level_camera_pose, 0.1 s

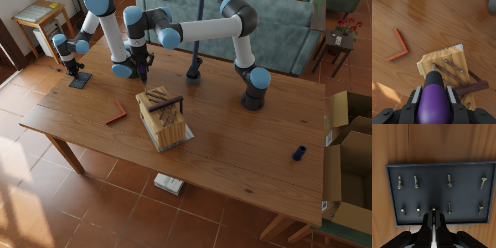R -743 1140 1271, 0 100 0, -28 0 -96, 2. L -212 801 945, 0 100 0, 98 0 18, 35. Camera 1169, 0 80 60, 100 0 0
R314785568500600500472500404002 L447700486500600500598500518035

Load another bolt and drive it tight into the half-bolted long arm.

R314785568500600500472500404000 L447700486500600500598500518026
